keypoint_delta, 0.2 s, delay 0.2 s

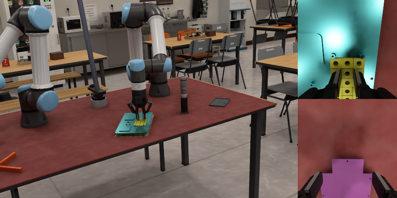R -819 605 1474, 1 99 12, 94 3 -34, 81. L -82 616 1676, 0 100 0, 99 0 -11, 22. Camera 1427, -2 30 95, 100 6 0

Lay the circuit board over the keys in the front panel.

R500500500 L500480500509501499489501501
